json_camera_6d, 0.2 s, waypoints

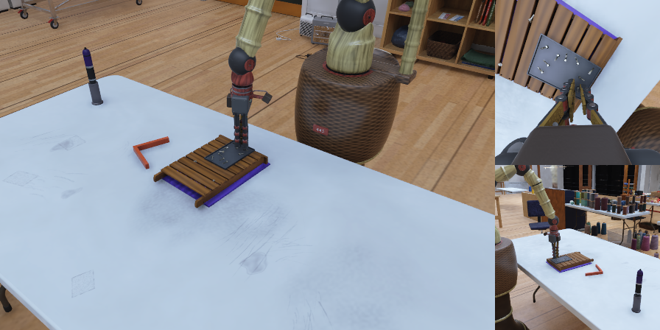R -18 -81 1414, -1 82 57, 17 -57 81, 11. Base. Camera 828, 0 -82 -58
{"arm": {"position": [-0.018, -0.081, 1.414], "rotation": [-0.986, -0.102, 0.132, 0.166, -0.565, 0.808], "gripper": 0.011}, "base": [0.000, 0.000, 0.000]}

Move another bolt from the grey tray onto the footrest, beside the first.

{"arm": {"position": [-0.017, -0.077, 1.418], "rotation": [-0.970, -0.146, 0.194, 0.243, -0.557, 0.795], "gripper": 0.011}, "base": [0.000, 0.000, 0.000]}
